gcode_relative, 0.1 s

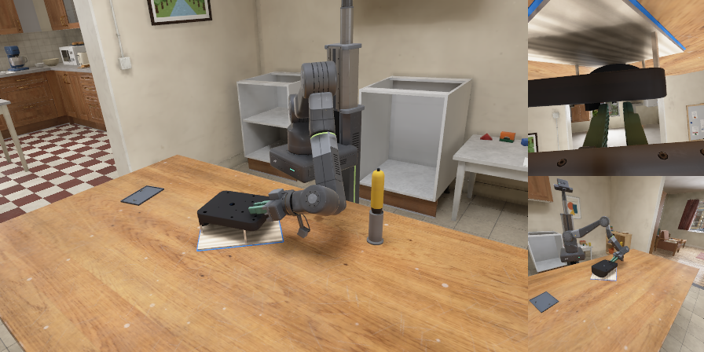R 503 338 100, 41 -85 -32, 90 43 0, 17. Base. Camera 958 1207 630, -45 -80 -40, -85 52 -8

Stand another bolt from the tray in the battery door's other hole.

G91 G1 X-0.7 Y0.5 Z5.0
